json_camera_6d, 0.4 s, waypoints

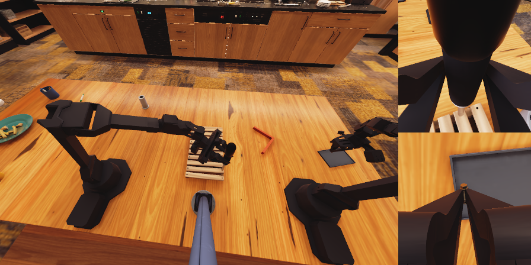R 675 93 669, -1 59 81, 99 -10 8, 2. L 116 103 523, 80 59 12, -45 72 -53, 29. Camera 659, 0 -59 -81
{"right": {"position": [0.675, 0.093, 0.669], "rotation": [-0.129, -0.801, 0.584, 0.992, -0.101, 0.081], "gripper": 0.002}, "left": {"position": [0.116, 0.103, 0.523], "rotation": [0.397, -0.367, -0.841, -0.449, 0.722, -0.527], "gripper": 0.029}}

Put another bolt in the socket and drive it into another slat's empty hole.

{"right": {"position": [0.675, 0.056, 0.635], "rotation": [-0.129, -0.801, 0.584, 0.992, -0.101, 0.081], "gripper": 0.000}, "left": {"position": [0.116, 0.105, 0.526], "rotation": [0.399, -0.367, -0.840, -0.447, 0.722, -0.527], "gripper": 0.025}}
